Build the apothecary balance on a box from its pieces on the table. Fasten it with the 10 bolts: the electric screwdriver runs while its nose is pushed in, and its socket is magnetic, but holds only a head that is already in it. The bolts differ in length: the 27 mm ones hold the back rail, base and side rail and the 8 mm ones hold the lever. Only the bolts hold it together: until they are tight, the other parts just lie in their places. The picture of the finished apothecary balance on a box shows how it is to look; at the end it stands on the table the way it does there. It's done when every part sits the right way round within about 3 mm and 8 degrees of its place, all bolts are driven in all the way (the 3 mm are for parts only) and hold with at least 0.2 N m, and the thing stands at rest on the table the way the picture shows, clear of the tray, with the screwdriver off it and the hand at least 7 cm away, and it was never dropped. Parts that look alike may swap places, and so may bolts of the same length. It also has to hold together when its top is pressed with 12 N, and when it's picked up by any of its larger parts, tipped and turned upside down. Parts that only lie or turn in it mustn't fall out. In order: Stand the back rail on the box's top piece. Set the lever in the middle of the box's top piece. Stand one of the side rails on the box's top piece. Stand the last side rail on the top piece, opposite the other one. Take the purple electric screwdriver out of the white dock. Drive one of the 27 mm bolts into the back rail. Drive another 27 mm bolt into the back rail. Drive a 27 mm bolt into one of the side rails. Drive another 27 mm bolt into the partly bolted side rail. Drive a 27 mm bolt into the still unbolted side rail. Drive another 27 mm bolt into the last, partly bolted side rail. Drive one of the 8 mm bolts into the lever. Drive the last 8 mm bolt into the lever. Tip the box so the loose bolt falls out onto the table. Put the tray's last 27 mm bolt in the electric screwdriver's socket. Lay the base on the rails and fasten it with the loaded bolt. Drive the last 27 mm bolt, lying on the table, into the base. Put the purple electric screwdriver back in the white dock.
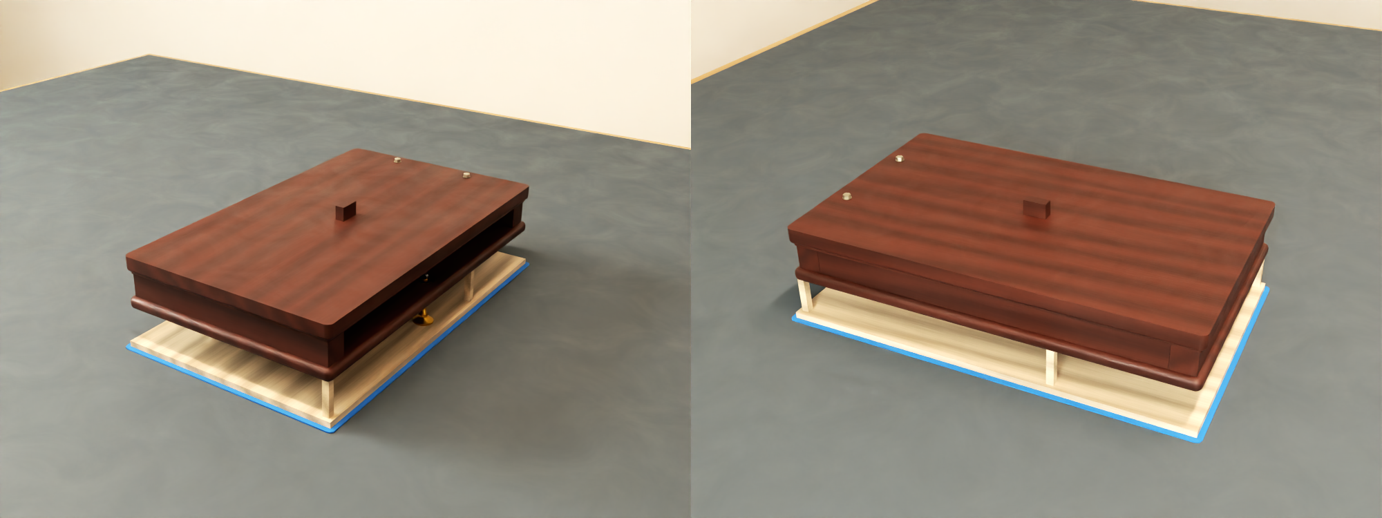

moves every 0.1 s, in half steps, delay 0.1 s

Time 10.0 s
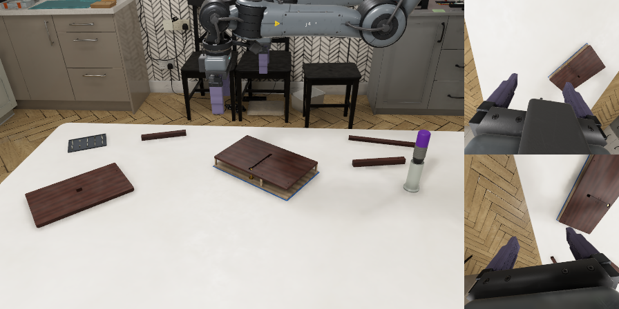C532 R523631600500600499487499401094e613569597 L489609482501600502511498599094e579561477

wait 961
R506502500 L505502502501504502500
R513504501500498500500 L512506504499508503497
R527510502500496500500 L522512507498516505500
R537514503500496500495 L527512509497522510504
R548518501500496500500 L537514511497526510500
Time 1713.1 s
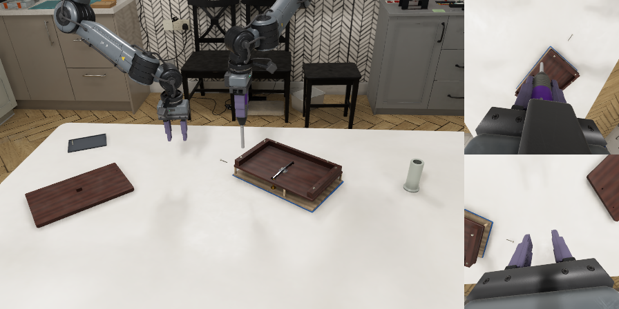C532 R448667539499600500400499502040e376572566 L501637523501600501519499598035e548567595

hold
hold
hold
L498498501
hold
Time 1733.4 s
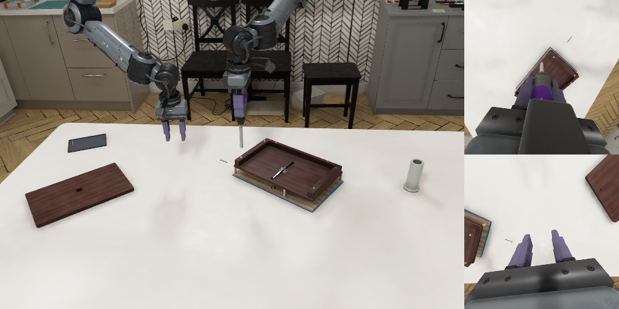C532 R447667539499600500400499501040e378575579 L501637523501600501519498598035e547567596

hold
hold
hold
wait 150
R496500501500504500500
R489502504500508500503
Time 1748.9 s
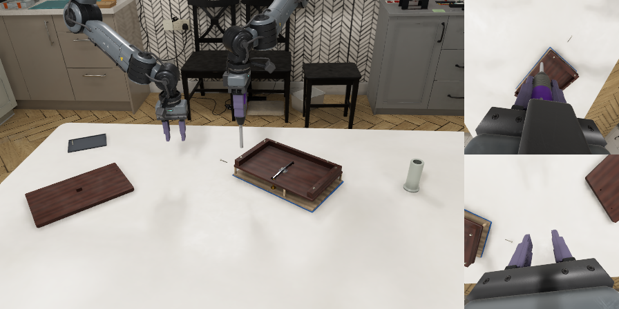C532 R447667539499600500400499501040e378575580 L501637523501600501519499598035e547567596

R478504511499514498500
R470504516501520497497
R461504522501528497500
R454504524500532496493
R451506528500534496500e466482550
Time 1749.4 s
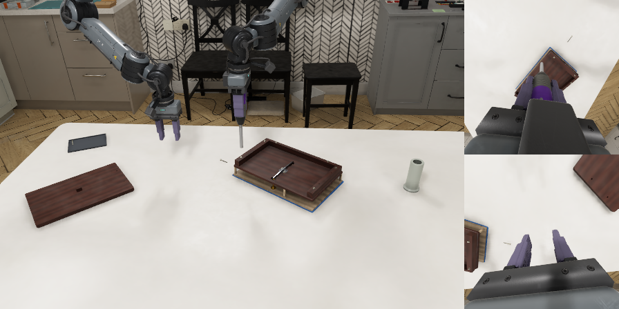C532 R440668542501600500402501518043e372573585 L501637523501600501519499598035e547567596

R448506527500536496500
R450506526500536496500
R449506524500536496497
R452506525500534496507
R452506525500534496500
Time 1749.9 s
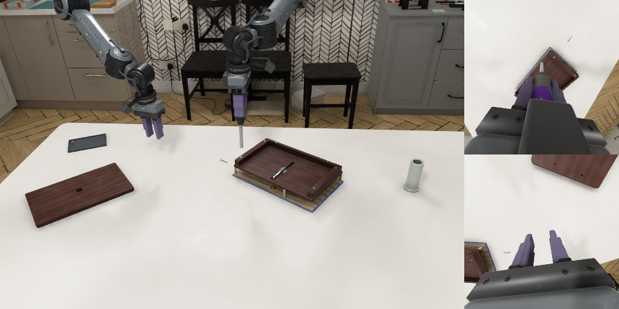C532 R426669549505600500414505550033e363567598 L501637523501600501519499598035e547567596

R449506524501536497500
R448504527501536497500
R452506525499534496500
R450510521499534496496
R450510521500536496500
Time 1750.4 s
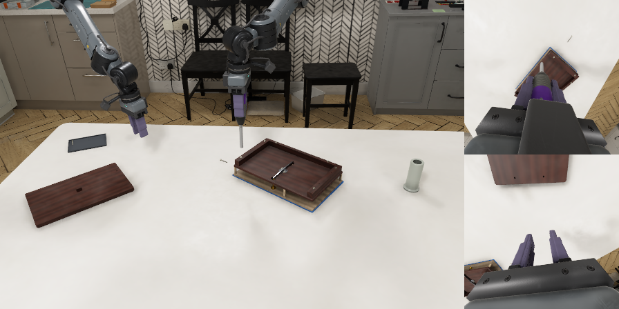C532 R412671556508600498435507576033e357561608 L500637523501600501519499598035e547567596

R451506523500536496495
R450506526500534496505
R449506524500534496500
R449504522501536497500
R450504521501536497497e494478528
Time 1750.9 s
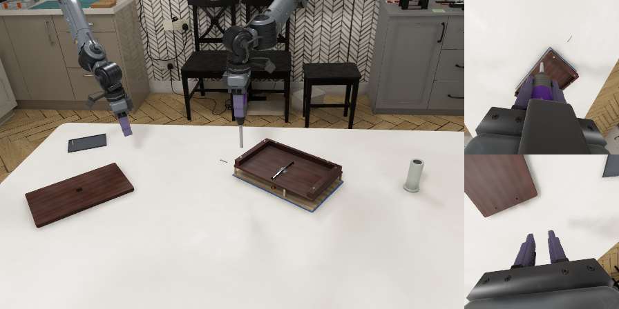C532 R398673562511599495465509593028e352554615 L501637523501600501519499598035e547567596

R452506521500534496507
R454506524500534496500
R452508525500536496500
R454508526500536496497
R454508524500534496507
